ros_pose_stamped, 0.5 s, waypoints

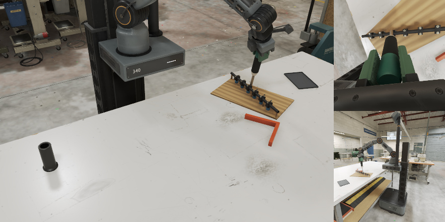R 483 336 225, -27 41 -87, 93 -11 -34, 30. Base. Camera 1268 -544 732, -71 42 -57, 51 86 -1
pose: {position: {x: 0.4827, y: 0.3365, z: 0.2251}, orientation: {x: -0.746, y: -0.616, z: -0.028, w: 0.252}}
gripper: {position: 0.0304}
base: {forward: 0.0000, left: 0.0000, turn_left: 0.000}

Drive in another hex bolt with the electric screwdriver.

pose: {position: {x: 0.4607, y: 0.3550, z: 0.2493}, orientation: {x: -0.758, y: -0.631, z: -0.033, w: 0.163}}
gripper: {position: 0.0000}
